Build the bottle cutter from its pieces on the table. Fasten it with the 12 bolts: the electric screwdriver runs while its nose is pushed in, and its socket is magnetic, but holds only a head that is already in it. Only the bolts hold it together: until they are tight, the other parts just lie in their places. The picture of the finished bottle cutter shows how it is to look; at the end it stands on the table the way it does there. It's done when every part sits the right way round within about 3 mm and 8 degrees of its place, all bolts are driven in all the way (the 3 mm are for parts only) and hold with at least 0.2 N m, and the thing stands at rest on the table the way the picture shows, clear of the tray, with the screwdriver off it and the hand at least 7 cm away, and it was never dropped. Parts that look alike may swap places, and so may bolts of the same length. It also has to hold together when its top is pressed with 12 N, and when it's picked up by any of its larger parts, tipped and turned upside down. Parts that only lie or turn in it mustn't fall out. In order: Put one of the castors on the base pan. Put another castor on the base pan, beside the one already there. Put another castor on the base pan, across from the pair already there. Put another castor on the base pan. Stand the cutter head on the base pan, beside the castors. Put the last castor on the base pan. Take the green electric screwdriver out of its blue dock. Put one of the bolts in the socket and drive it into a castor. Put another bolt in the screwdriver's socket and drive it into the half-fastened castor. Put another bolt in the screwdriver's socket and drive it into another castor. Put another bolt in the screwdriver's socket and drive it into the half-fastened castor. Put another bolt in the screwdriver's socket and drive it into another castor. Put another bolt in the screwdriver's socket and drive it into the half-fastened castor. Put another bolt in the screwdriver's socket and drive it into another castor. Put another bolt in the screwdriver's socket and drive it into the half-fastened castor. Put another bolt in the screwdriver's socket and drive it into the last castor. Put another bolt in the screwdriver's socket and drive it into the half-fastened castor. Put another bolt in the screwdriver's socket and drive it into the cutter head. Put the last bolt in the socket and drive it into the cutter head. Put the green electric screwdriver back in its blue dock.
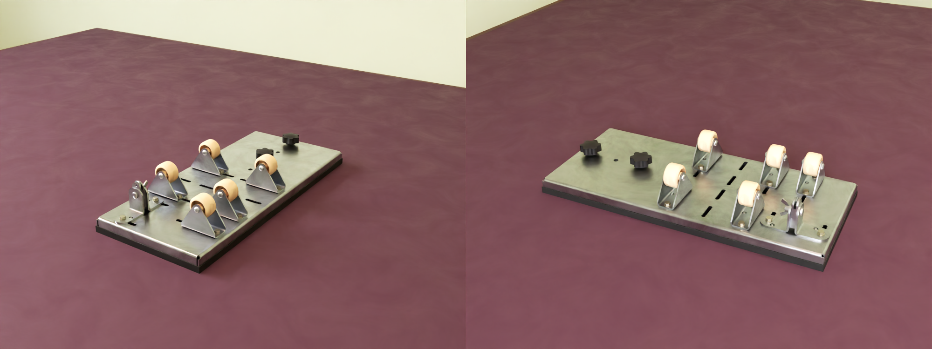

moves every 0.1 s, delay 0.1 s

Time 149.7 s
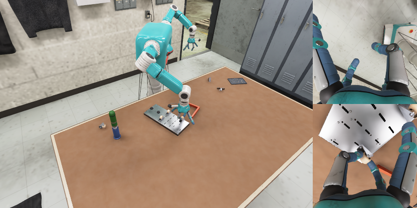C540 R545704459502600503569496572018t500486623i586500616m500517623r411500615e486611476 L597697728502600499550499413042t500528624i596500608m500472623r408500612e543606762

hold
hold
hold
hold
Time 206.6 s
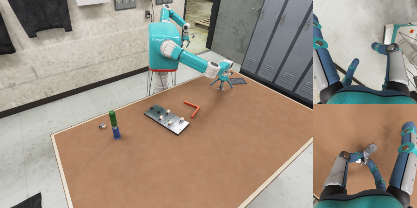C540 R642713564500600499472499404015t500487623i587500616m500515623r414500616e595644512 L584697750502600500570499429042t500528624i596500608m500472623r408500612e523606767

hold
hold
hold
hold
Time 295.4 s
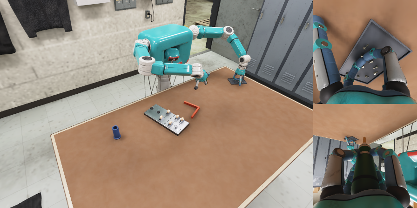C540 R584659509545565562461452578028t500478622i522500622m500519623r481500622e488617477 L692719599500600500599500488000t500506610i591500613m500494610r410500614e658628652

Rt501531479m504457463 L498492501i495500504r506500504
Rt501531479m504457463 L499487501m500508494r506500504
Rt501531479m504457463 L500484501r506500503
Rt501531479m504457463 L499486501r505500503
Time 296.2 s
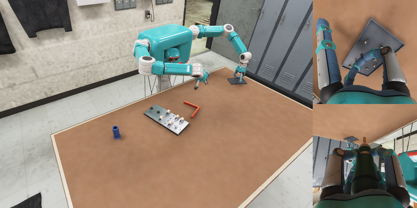C540 R584659509545565562461452578028t500478622i522500622m500519623r481500622e488617477 L692713599500600500599500488000t500505610i586500617m500494610r421500620e658625654

R499497501t501531479m504457463
Rt501531479m504457463 Lr502500501
Rt501531479m504457463 Li499500501
Rt501531479m504457463
Rt501531479m504457463
Rm504457463
Rm504457463 L499498501
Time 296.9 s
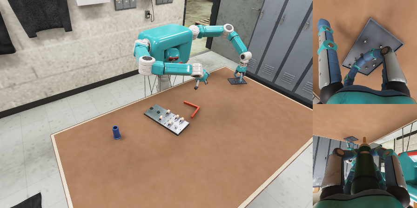C540 R584658509545565562461452578028t500478622i522500622m500519623r481500622e488616477 L692713599500600500599500488000t500505610i584500618m500494610r425500622e658624654

Rm504457463
Rm504457463
Rm504457463
Rm504457463 L499499500500501500500
Rm504457463 L494498497499508500500
Rm504457463 L487496493497517501500
Rt501531479m504457463r540500466 L479494489495528502500
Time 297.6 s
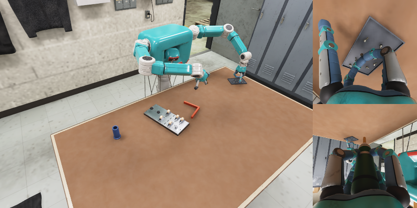C540 R584658509545565562461452578028t500478622i522500622m500519623r481500622e488616477 L691712599500600500599500483000t500505610i584500618m500494610r425500622e658624654

Rt501531479m504457463 L473494485494536503500
Rt501531479m504457463 L469494482492542502500
Rt501531479m504457463 L466493480490545501500
Rt501531479m504457463 L465492480489546500500e500497501
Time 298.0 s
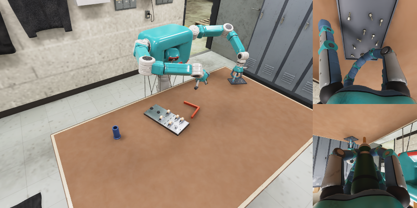C540 R584658509545565562461452578028t500478622i522500622m500519623r481500622e488617477 L680711592494600492578500437000t500505610i584500618m500494610r425500622e658624656

Rt501531479m504457463 L466493481489546499500
Rt501531479m504457463 L466493480488546497500
Rt501531479m504457463 L465493480486545496500
Rt501531479m504457463 L465493480486545495500
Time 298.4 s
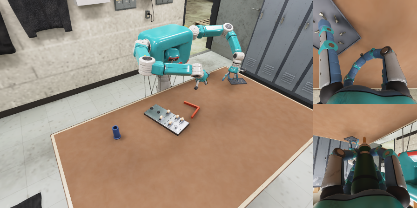C540 R584659509545565562461452578028t500478622i522500622m500519623r481500622e488617477 L665708582487598482520485403000t500505610i584500618m500494610r425500622e658623656

Rt501531479m504457463 L466494480485545494500
Rt501531479m504457463 L465494480484545493500
Rt501531479m504457463 L465493481483544492500
Rt501531479m504457463 L466493481483543491500e501504493
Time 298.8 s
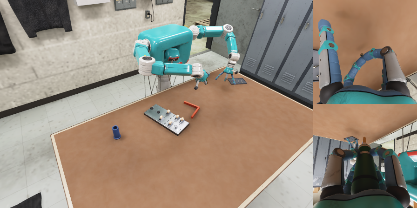C540 R584659509545565562461452578028t500478622i522500622m500519623r481500622e488617477 L650706573480594472454465418000t500505610i584500618m500494610r425500622e658626655

Rt501531479m504457463 L466493481482542490500
Rt501531479m504457463 L465492480481542488500
Rt501531479m504457463 L465493480480542487500
Rt501531479m504457463 L465493480479541486500
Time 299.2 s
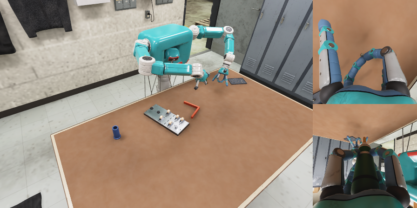C540 R584659509545565562461452578028t500478622i522500622m500519623r481500622e488617477 L635703564473589462412461473000t500505610i584500618m500494610r425500622e658629651

Rt501531479m504457463 L465493480479540485500
Rt501531479m504457463 L466493481479538485500
Rt501531479m504457463 L468494482479535485500e500507484
Rt501531479m504457463 L473495486482529487500
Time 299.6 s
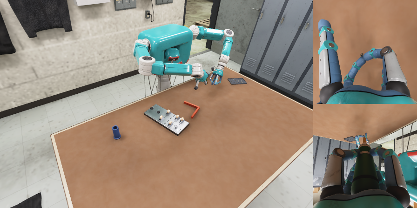C540 R584659509545565562461452578028t500478622i522500622m500519623r481500622e488617477 L620701555466582454409484538000t500505610i584500618m500494610r425500622e658634645

Rt501531479m504457463 L479494489486522489500
Rt501531479m504457463 L486495493491515493500
Rt501531479m504457463 L490497496494509495500
Rt501531479m504457463 L495498498496505497500
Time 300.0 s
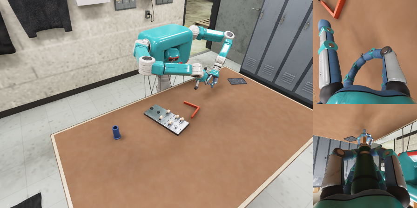C540 R584658509545565562461452578028t500478622i522500622m500519623r481500622e488617477 L610699550462577449427509568000t500505610i584500618m500494610r425500622e658636640

Rt501531479m504457463 L496498499497503498500
Rt501531479m504457463
Rt501531479m504457463 L499499501500501500500
Rt501531479m504457463
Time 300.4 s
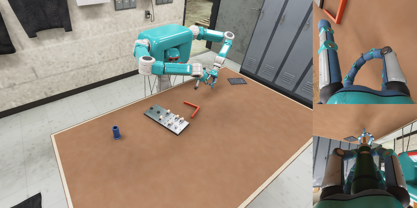C540 R584658509545565562461452578028t500478622i522500622m500519623r481500622e488617477 L609699549462576448431515571000t500505610i584500618m500494610r425500622e658636639

Rt501531479m505457463
Rt501531479m505458463
Rt501531479m505458463
Rt501531479m505457463
Rt501531479m505457463
Rt501531479m505458463
Rt501531479m505458463
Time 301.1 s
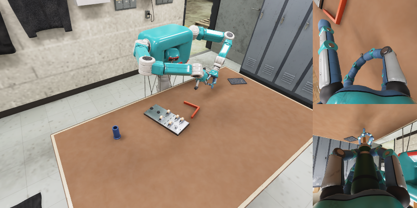C540 R584658509545565562461452578028t500478622i522500622m500519623r481500622e488617477 L609699549461576448432514572000t500505610i584500618m500494610r425500622e658636639

Rt501531479m505458463
Rt501531479m505457464 Lm500508493
Rt501531479m505458464
Rt501531479m505457463
Rt501531479m505457463
Rt501531479m505457463
Rt501531479m505458464
Rt501531479m505458464
R499497501501501501500t501531479m505458464 L498496498
R499497501502503503500t501531479m505457463 L495491491
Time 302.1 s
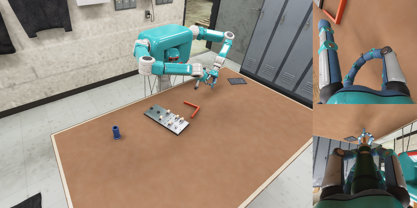C540 R584658509545565562461452578028t500478622i522500622m500519623r481500622e488617477 L609699549461576448432514572000t500505610i584500618m500494610r425500622e658636639

R500497500504505505500t501531479m505457464 L492485485
R501497500506507508500t501531479m505458464 L489480480
R501497500507509509500t501531479m505458464 L488479478
R500496500506508508500t501531479m505458464 L489479478
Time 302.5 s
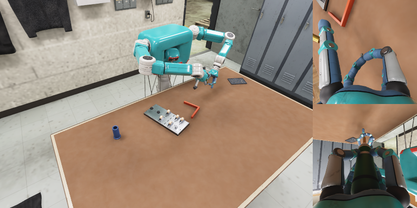C540 R584658509544565562470445578028t500478622i522500622m500519623r481500622e489616477 L606694543461576448432514572000t500505610i584500618m500494610r425500622e658635633

R500496500504506507500t501531479m505458464 L491482482
R500497501503504505500t501531479m505458464 L493487488
R500498501502503503500t501531479m505458464 L495491492
Rt501531479m505458464 L497494495
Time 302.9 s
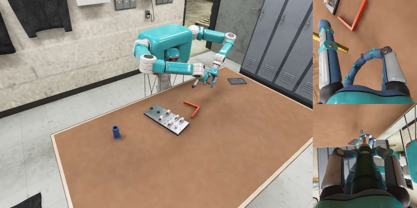C540 R585658509543565563484437576028t500478622i522500622m500519623r481500622e489614477 L602687535461577449432514572000t500505610i584500618m500494610r425500622e657634625

R499497501501501500500t501531479m505458464r539500466 L498496498
Rt501531479m505458464
Rt501531479m505458464
Rt501531479m505458464
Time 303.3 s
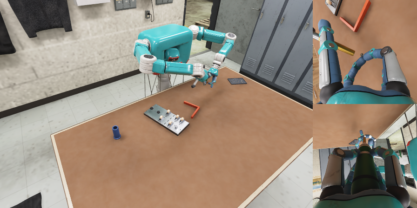C540 R585658509544564563486436575028t500478622i522500622m500519623r481500622e489614477 L601686533461576448432514572000t500505610i584500618m500494610r425500622e656633624

Rt501531479m505458464
Rt501531479m505458464
Rt501531479m505458464
Rt501531479m505458464
Rt501531479m505458464
Rt501531479m505458464
Rt501531479m505458464
Rt501531479m505458464
Rt501531479m505458464
Rt501531479m505458464
Rt501531479m505458464
Rt501531479m505458464
Rt501531479m505458464
Rt501531479m505458464
Rt501531479m505458464
Rt501531479m505458464
Rt501531479m505458464
Rt501531479m505458464
Rt501531479m505458464
Rt501531479m505458464 L499496499
Rt501531479m505458464 L499494497
Rt501531479m505458464 L498493497
Rt501531479m505458464 L498494498
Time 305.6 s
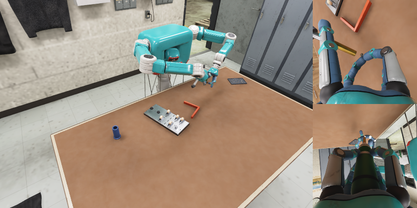C540 R585658509544564563486436575028t500478622i522500622m500519623r481500622e489614477 L601685533461576448432514572000t500505610i584500618m500494610r425500622e656633623

Rt501531479m505458464 L499494499
Rt501531479m505458464 L500496499
Rt501531479m505458464 L499497499
Rt501531479m505458464
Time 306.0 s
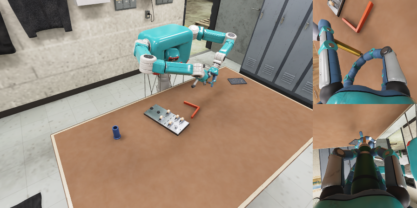C540 R585658509544564563486436575028t500478622i522500622m500519623r481500622e489614477 L601683532461576448432514572000t500505610i584500618m500494610r425500622e656632622

Rt501531479m505458464r539500467 L499497500
Rt501531479m505458464 L500498500
Rt501531479m505458464
Rt501531479m505458464 L500498500
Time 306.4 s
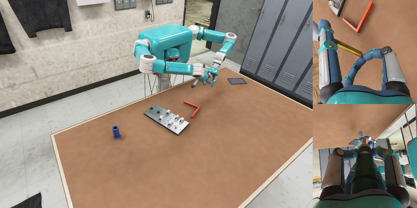C540 R585658509544564563486436575028t500478622i522500622m500519623r481500622e489614477 L601683531461576448432514572000t500505610i584500618m500494610r425500622e656632622

Rt501531479m505458464
Rt501531479m505458464
Rt501531479m505458464
Rt501531479m505458464
Rt501531479m505458464
R499498500500500501500t501531479m505458464
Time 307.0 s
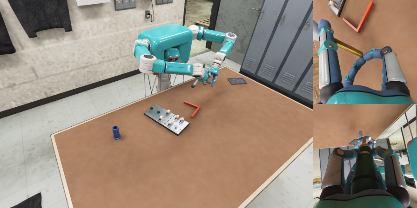C540 R585658509544564563486436575028t500478622i522500622m500519623r480500622e489614477 L601683531461576448432514572000t500505610i584500618m500494610r425500622e656632621

Rt501531479m505458464
R499498501t501531479m505458464
Rt501531479m505458464
Rt501531479m505458464 L499498501
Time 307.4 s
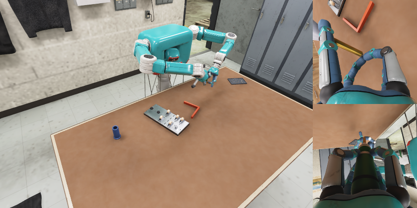C540 R585658509544564563487435575028t500478622i522500622m500519623r480500622e489614477 L601683531461576448432514572000t500505610i584500618m500494610r425500622e656632621

Rt501531479m505458464
Rt501531479m505458464
Rt501531479m505458464
Rt501531479m505458464
Rt501531479m505458464
Rt501531479m505458464
Rt501531479m505458464
Rt501531479m505458464
Rt501531479m505458464
Rt501531479m505458464
Rt501531479m505458464
Rt501531479m505458464
Rt501531479m505458464
Rt501531479m505458464
Rt501531479m505458464
Rt501531479m505458464
Rt501531479m505458464
Rt501531479m505458464
Rt501531479m505458464
Rt501531479m505458464
Rt501531479m505458464
Rt501531479m505458464
Rt501531479m505458464
Rt501531479m505458464
Rt501531479m505458464
Rt501531479m505458464
Rt501531479m505458464
Rt501531479m505458464
Rt501531479m505458464
Rt501531479m505458464
Rt501531479m505458464
Rt501531479m505458464
Rt501531479m505458464
Rt501531479m505458464
Rt501531479m505458464
Rt501531479m505458464
Rt501531479m505458464 L499498501500499500500
Rt501531479m505458464 L499498500501498501500
Rt501531479m505458464 L499497500501497501500
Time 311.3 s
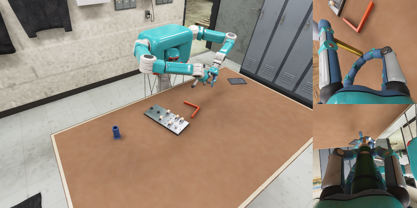C540 R585658509544564563487435575028t500478622i522500622m500519623r480500622e489614477 L601683531462576448431514571000t500505610i584500618m500494610r425500622e656632621

Rt501531479m505458464 L499497500501497501500
Rt501531479m505458464 L499497500501498501500
Rt501531479m505458464 L499498499t500496497
Rt501531479m505458464 L499498499499502499500t500498499m500505497
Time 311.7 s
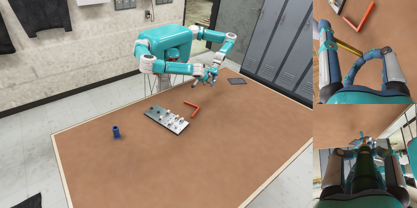C540 R585658508544564563487435575028t500478622i522500622m500519623r480500622e489614477 L601683531462577448429512569000t500505610i583500619m500494610r425500622e656632621

Rt501531479m505458464 L500498500497506497500t500501500i501500500m500501500
Rt501531479m505458464 L500498500496507496500t500502500m500498500
Rt501531479m505458464 L500499501497504497500t500503500m500497500
R498496499t501531479m505458464 L501501504t500503499m500495500
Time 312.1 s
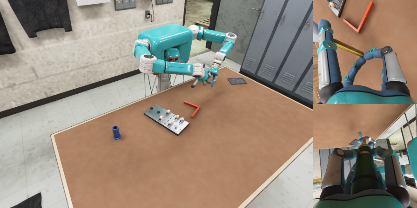C540 R585658508544564563487435575028t500478622i522500622m500519623r480500622e489614477 L601683530461576448434517574000t500507611i583500619m500494610r425500622e656632621

R495492496t501531479m505458464 L504506508i499500501
R493490494499499500500t501531479i456500460m505458464 L506511513t500502499i500500501r499500499
R493490493499499499500t501531479m505458464 L505514518501499500500t500502501i506500496r489500494
R490492491497498498500t501531479m505458464 L506518524502498501500m500499501r484500491
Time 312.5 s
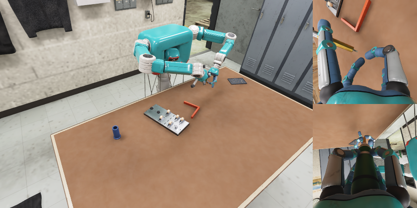C540 R583656507543565563487436576028t500478622i522500622m500519623r480500622e488613477 L602686533462576448435518574007t500510610i584500618m500490610r425500622e657633624

R485495490494495498500t501531479m505458464 L509523529502496502500i510500492
R479498488489491496500t501531479m505458464 L515523533505491505500r489500492e503503530
R472500485485488495500t501531479m505458464 L523520533511484508500i506500495
R467501482483485494500t501531479m505458464 L530514530516476511500i506500495m500499500
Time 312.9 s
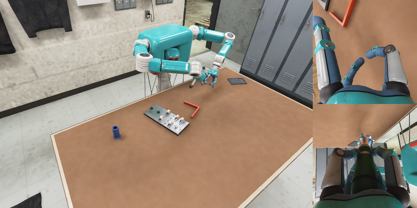C540 R577655502541569560478444580028t500478622i522500622m500519623r481500622e483611476 L607695545463577448429512570009t500511611i590500614m500489611r409500613e658635635

R464501481482483495500t501531479m505458464 L537509526520469514500r498500498
R463502480481482495500t501531479m505458464 L543506524522464515500i503500497
R463502480482481496500t501531479m505458464 L545504523523461514500i502500498
R463502480483480497500t501531479m505458464 L545503522522460512500
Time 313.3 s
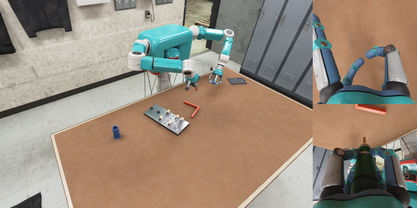C540 R562657493534581549455469583028t500478622i522500622m500519623r481500622e472609476 L623701557468584456407481531010t500511611i595500610m500488611r409500613e658632646

R464501480483480497500t501531479m505458464 L546503522521459511500e500487511
R464501480483479498500t501531479m505458464e477492504 L545503523519459510500
R464502480484479499500t501531479m505458464 L545503523519458509500
R464502480485479500500t501531479m505458464 L545504522518457508500
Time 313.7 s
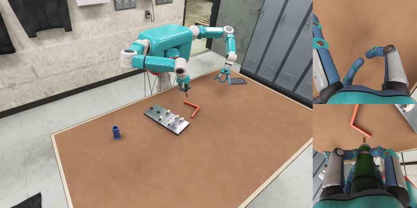C540 R546659484524590535430491571028t500478622i522500622m500519623r481500622e462606477 L643703566476591467413464465010t500511611i596500609m500488611r410500614e658627652

R463502480486478501500t501531479m505458464 L546504522517456506500
R464501479486477502500t501531479m505458464 L546503522516456504500
R464501480486477502500t501531479m505458464 L545504522515455503500
R464501480487477503500t501531479m505458464 L545505523514455502500
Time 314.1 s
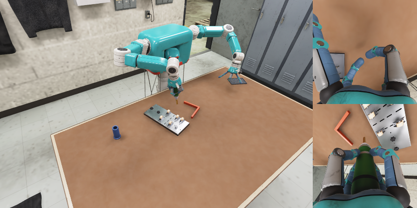C540 R530661475514597521410503544028t500478622i522500622m500519623r481500622e452605480 L663706576484596478459474413010t500511611i596500608m500488611r410500614e658625653

R464502480488477504500t501531479m505458464 L545504522513455501500
R466502482489478505500t501531479m505458464 L545503521512455499500
R470501484490480505500t501531479i456500459m505458464 L544504521511455498500
R476500488493485504500t501531479m505458464 L539504520509460497500
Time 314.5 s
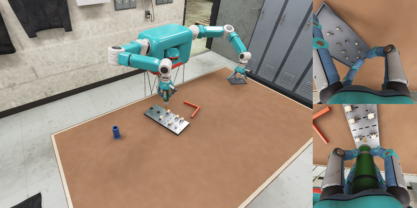C540 R515664465504600506401503511028t500478622i522500622m500519623r480500622e444604483 L684708586493599491525493403010t500511611i596500608m500488611r410500614e658626651

R483501492496490503500t501531479m505458464 L531503517507468496500e501501490
R491503496497494502500t501531479m505458464e496497503 L521503512504478497500
R496504499t501531479m505458464 L510505505502489498500
R499502501t501531479m505458464 L503506503
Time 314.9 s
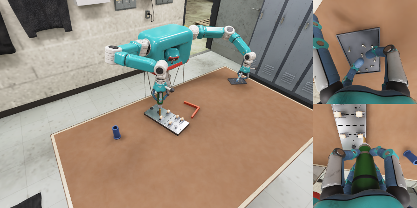C540 R507666461498600499400498494028t500478622i522500622m500519623r480500622e440604485 L698711593499600499567500426010t500511611i596500608m500488611r410500614e659627647

R499501501t501531479m505458464 L500504501
Rt501531479m505458464 L500501501500500500500
Rt501531479m505458464
Rt501531479m505458464
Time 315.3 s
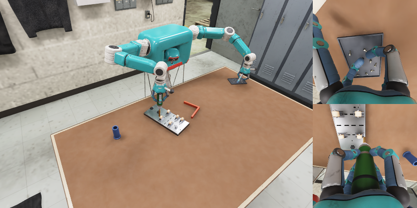C540 R507667461498600498400498494028t500478622i522500622m500519623r480500622e440604485 L699713593500600500569500428010t500511611i596500608m500488611r410500614e659628646

R500497501t501531479m505458464 L499498500
Rt501531479m505458464
Rt501531479m505458464
Rt501531479m505458464
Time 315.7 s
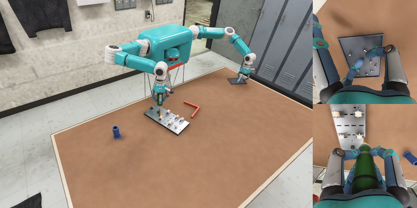C540 R507667461498600498400498494028t500478622i522500622m500519623r480500622e440604485 L699713593500600500569500428010t500511611i596500608m500488611r410500614e659628646

Rt501531479m506458464
Rt501531479m506458464
Rt501531479m506458464
Rt501531479m506458464
Rt501531479m506458464
Rt501531479m506458464
Rt501531479m506458464
Rt501531479m506458464
Rt501531479m506458464
R501502502t501531479m506458464
R502509503t501531479m506458464
R502513503t501531479m506458464
R500512502t501531479m506458464
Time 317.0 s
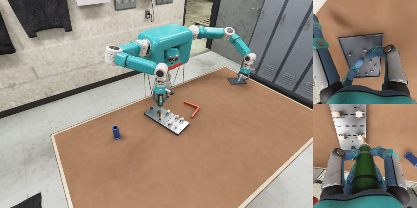C540 R507671461498600499400498494028t500478622i522500622m500519623r480500622e440605484 L699713593500600500569500428010t500511611i596500608m500488611r410500614e659628646

R499509501t501531479m506458464
R499506501t501531479m506458464
R500503501t501531479m506458464
R500501501t501531479m506458464
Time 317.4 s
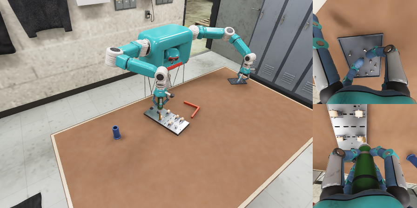C540 R507676462498600498400498494028t500478622i522500622m500519623r480500622e441606483 L699713593500600500569500428010t500511611i596500608m500488611r410500614e659628646

R499500501t501531479m506458464
R499500501t501531479m506458464
Rt501531479m506458464
R500498501t501531479m506458464
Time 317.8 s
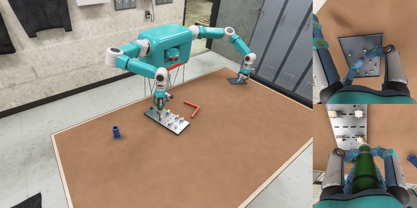C540 R507677462498600498400498494028t500478622i522500622m500519623r480500622e441607483 L699713593500600500569500428010t500511611i596500608m500488611r410500614e659628646

R500499501t501531479m506458464
R499500501t501531479m506458464
R499499501t501531479m506458464
Rt501531479m506458464
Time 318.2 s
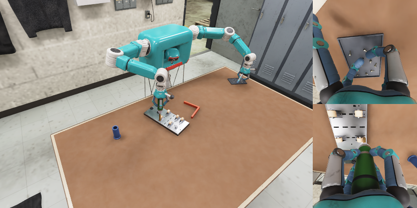C540 R507678462498600498400498494028t500478622i522500622m500519623r480500622e441607483 L699713593500600500569500428010t500511611i596500608m500488611r410500614e659628646

Rt501531479m506458464
R500497501t501531479m506458464
Rt501531479m506458464
Rt501531479m506458464
R499499501t501531479m506458464
R499502501t501531479m506458464
R500504501t501531479m506458464
R500505501t501530479i456500460m506458464
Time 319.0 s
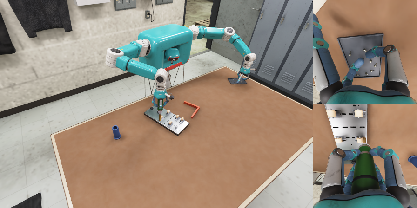C540 R507679462498600498400498494028t500479622i522500622m500519623r480500622e441608483 L699713593500600500569500428010t500511611i596500608m500488611r410500614e659628645

R499505501t501530479m506457464
Rt501530479m506457464
Rt501530479m506457464
R499503501t501530479m506457463
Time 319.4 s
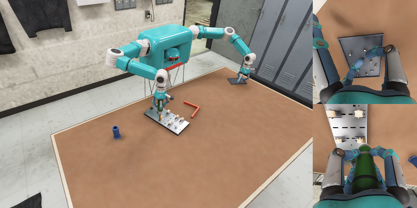C540 R508680462498600498400498494028t500479621i522500622m500519623r480500622e442608483 L699713594500600500569500428010t500511611i596500608m500488611r410500614e659628645

R499504500t501530479m506457463
Rt501530479m506457463
R499504501t501530479m506457463
Rt501530480m506457464
